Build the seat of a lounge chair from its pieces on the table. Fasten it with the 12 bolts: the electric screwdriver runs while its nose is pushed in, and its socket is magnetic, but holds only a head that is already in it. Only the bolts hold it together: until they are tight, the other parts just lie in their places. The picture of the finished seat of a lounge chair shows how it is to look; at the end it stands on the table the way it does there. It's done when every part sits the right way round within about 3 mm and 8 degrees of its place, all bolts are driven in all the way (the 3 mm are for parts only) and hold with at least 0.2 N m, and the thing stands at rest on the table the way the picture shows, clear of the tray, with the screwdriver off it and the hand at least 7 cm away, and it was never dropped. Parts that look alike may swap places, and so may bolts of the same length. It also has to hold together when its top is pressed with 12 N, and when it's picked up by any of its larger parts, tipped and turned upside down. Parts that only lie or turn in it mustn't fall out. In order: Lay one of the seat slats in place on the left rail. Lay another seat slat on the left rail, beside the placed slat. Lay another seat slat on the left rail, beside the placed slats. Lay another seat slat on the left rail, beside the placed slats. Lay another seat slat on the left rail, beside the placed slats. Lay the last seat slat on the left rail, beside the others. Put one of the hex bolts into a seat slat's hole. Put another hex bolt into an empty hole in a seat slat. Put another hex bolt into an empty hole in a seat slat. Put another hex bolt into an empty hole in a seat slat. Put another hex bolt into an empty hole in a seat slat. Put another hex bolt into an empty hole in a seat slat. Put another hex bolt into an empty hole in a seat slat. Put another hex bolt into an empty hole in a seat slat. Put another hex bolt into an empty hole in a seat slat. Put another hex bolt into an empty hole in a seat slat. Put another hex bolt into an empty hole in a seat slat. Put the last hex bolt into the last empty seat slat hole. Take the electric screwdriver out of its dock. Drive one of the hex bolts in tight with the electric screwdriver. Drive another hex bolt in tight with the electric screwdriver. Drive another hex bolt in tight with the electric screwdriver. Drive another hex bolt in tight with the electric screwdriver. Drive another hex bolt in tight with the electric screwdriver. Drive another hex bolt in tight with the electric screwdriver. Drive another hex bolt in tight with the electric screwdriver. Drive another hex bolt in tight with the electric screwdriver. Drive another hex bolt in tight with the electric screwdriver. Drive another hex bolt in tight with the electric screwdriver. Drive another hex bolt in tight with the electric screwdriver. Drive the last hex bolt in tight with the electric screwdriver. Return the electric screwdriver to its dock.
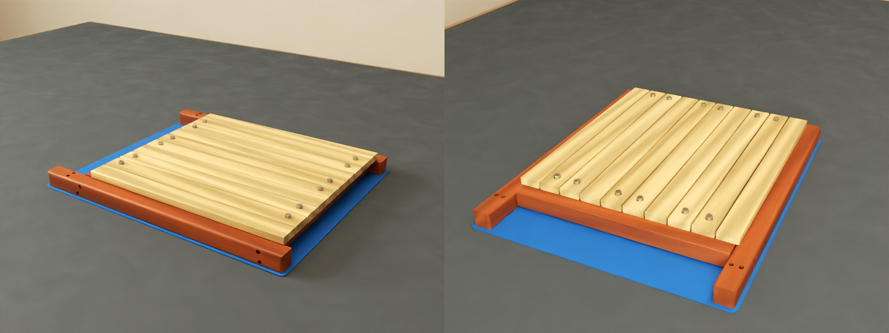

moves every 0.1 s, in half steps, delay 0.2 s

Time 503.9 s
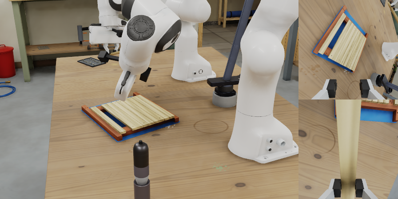C523 R459613648507593464421483441021e540489691 L487597520485571568536440571036e588489501

R504478391484444525500
R503476390484444525500
R503476390484444525500
R503476390484446525500
